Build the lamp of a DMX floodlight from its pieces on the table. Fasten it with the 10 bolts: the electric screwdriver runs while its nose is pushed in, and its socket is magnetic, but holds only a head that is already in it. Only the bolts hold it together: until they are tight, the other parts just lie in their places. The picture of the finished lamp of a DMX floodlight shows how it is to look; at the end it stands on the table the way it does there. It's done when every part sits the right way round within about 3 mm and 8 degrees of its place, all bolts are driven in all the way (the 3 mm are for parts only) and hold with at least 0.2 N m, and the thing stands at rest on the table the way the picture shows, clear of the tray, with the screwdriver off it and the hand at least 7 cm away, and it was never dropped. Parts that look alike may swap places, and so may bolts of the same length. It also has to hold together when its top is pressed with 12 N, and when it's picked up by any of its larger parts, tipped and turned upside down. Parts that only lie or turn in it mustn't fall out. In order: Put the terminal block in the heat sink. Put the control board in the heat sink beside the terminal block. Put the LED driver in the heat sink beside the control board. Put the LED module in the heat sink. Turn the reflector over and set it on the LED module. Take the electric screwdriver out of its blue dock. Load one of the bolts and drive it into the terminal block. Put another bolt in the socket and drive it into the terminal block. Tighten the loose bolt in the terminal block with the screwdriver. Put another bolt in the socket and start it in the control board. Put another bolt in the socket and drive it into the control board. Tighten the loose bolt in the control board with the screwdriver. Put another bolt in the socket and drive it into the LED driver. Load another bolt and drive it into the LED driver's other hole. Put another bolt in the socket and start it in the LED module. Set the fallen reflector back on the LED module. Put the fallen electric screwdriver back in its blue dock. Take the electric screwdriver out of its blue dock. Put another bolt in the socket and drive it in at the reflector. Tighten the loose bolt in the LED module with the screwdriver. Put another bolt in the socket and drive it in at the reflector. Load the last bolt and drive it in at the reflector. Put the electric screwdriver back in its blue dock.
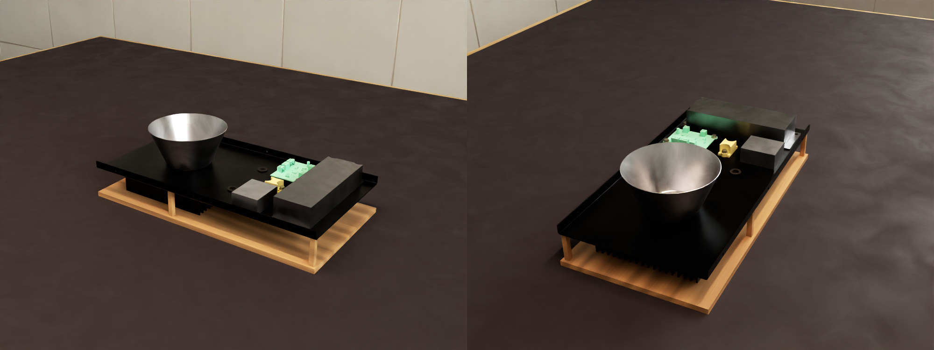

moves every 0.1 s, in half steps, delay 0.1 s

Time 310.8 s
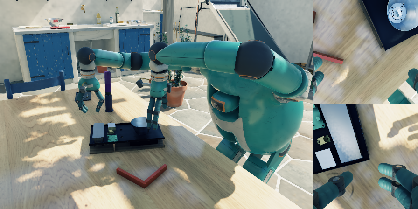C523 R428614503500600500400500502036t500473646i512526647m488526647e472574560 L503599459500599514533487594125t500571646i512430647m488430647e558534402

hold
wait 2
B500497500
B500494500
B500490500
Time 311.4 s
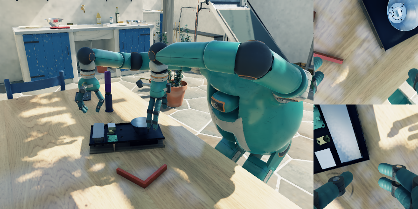C523 R428614503500600500400500502036t500473646i512526647m488526647e472574560 L503599459501599514533487594125t500571646i512430647m488430647e558534402

B500486500
B500482500
B500479500
B500476500
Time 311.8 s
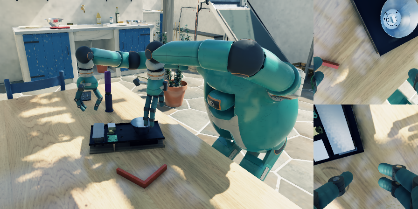C523 R425614507500600500400500502036t500473646i512526647m488526647e469574565 L500599464501599514533487594125t500571646i512430647m488430647e555534407

B500473500
B500471500
B500468500
B500466500
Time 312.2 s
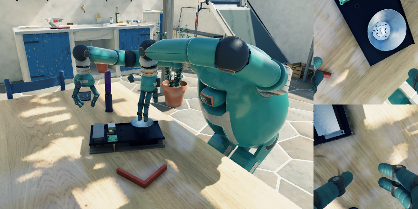C523 R419614519500600500400500502036t500473646i512526647m488526647e463574575 L493599475501599513533487594125t500571646i512430647m488430647e549534417

B500464500
B500463500
B500462500
B500461500
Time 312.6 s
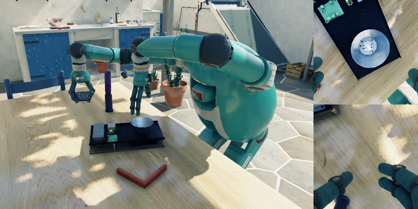C523 R410614532500600500400500502036t500473646i512526647m488526647e455574588 L485599488501599513533487594125t500571646i512430647m488430647e541534430

B500461500
B500461500
B500461500
B500462500
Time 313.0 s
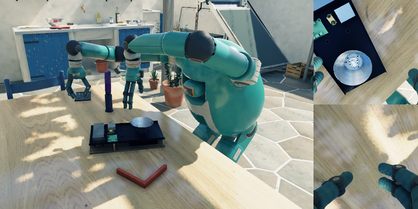C523 R402614546500600500400500502036t500473646i512526647m488526647e446574602 L476599503501599513533487594125t500571646i512430647m488430647e532534444

B500463500
B500464500
B500466500
B500468500
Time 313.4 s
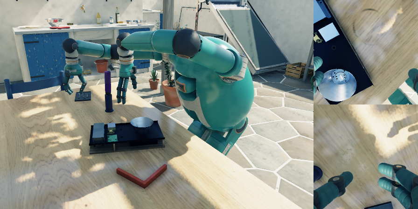C523 R393614560500600500400500502036t500473646i512526647m488526647e438574616 L468599516501599513533487594125t500571646i512430647m488430647e524534458

B500471500
B500473500
B500476500
B500479500
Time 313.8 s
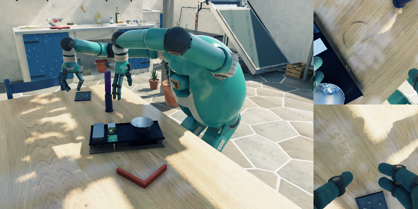C523 R387614570500600500400500502036t500473646i512526647m488526647e431574627 L461599527501599513533487594125t500571646i512430647m488430647e517534469

B500483500
B500486500
B500490500
B500494500
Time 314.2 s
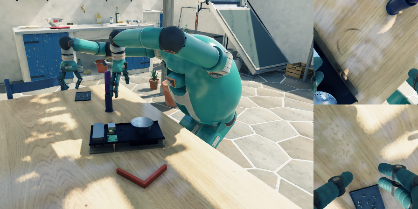C523 R383614576500600500400500502036t500473646i512526647m488526647e427574634 L457599533501599513533487594125t500571646i512430647m488430647e513534475

hold
hold
hold
hold
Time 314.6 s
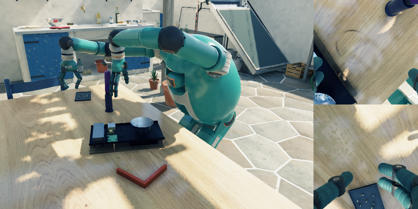C523 R383614577500600500400500502036t500473646i512526647m488526647e426574635 L457599534501599513533487594125t500571646i512430647m488430647e512534476

hold
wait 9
Lt500498500
L498494503t500490500i500509500m500509500
L493482510496500499500t500488500i500512500m500512500
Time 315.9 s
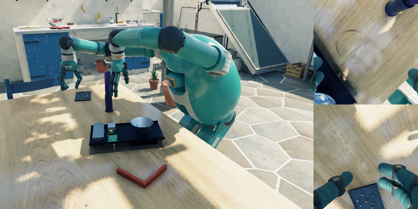C523 R383614577500600500400500502036t500473646i512526647m488526647e426574635 L457599534501599513533487594123t500570646i512430647m488430647e512534476

L485464526490502501500t500490500i500511500m500511500
L476448544487504501500t500493500i500511500m500511500
L468442560487504501500t500495500i500511500m500511500
L460446572487504501500t500495500i500511500m500511500
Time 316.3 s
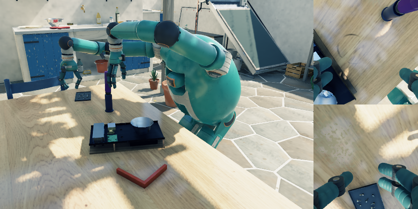C523 R383614577500600500400500502036t500473646i512526647m488526647e426574635 L453590540501600507534494594095t500557646i512445647m488445647e509530484

L452464581490502501500t500494500i500511500m500511500
L448482588494502501500t500493500i500511500m500511500e458498611
L448496588t500492500i500504500m500504500
L451500583499500502500t500491500i500505500m500505500
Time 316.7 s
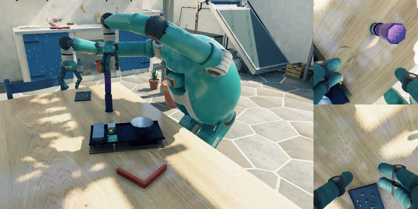C523 R383614577500600500400500502036t500473646i512526647m488526647e426575635 L443584558501600501536499593075t500550646i512458647m488458647e500528505

L461502563t500491500
L473502542t500501500
L484502521t500490498i500511498m500511498
L495500508t500481497i500518497m500518497
